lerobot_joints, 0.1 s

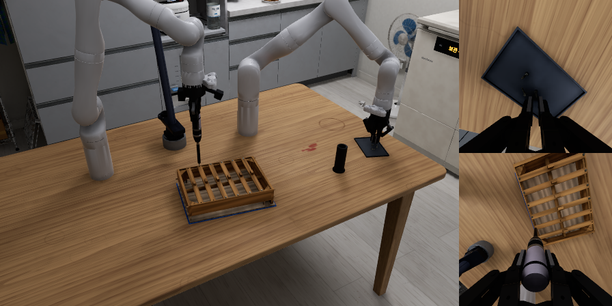R joints 64 14 14 100 -4 67 12, 295 -18 262, -1 1 -100, 87 -50 -1, 31. L joints -59 51 -18 84 19 48 106, 423 738 37, 0 0 -100, -95 -31 0, 8. Camera 1466 -515 955, -74 39 -55, 48 88 -1
{"right_j1.pos": 63.9, "right_j2.pos": 13.7, "right_j3.pos": 14.4, "right_j4.pos": 99.7, "right_j5.pos": -4.1, "right_j6.pos": 66.9, "right_j7.pos": 11.9, "right_grip.pos": 37, "left_j1.pos": -58.7, "left_j2.pos": 50.7, "left_j3.pos": -17.9, "left_j4.pos": 84.0, "left_j5.pos": 18.6, "left_j6.pos": 48.0, "left_j7.pos": 106.3, "left_grip.pos": 9}

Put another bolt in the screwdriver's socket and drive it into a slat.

{"right_j1.pos": 63.8, "right_j2.pos": 13.8, "right_j3.pos": 14.3, "right_j4.pos": 99.8, "right_j5.pos": -4.1, "right_j6.pos": 66.7, "right_j7.pos": 11.9, "right_grip.pos": 25, "left_j1.pos": -58.6, "left_j2.pos": 51.3, "left_j3.pos": -17.7, "left_j4.pos": 84.4, "left_j5.pos": 18.8, "left_j6.pos": 47.2, "left_j7.pos": 106.1, "left_grip.pos": 11}
